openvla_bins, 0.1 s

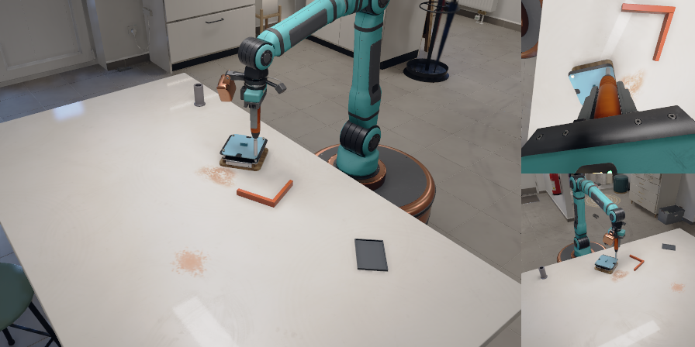R -17 -165 1570, -2 83 56, -22 54 -81, 31. Base. Camera 1691, 0 -82 -57

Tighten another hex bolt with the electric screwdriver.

128 130 130 128 128 128 1 128 128 128
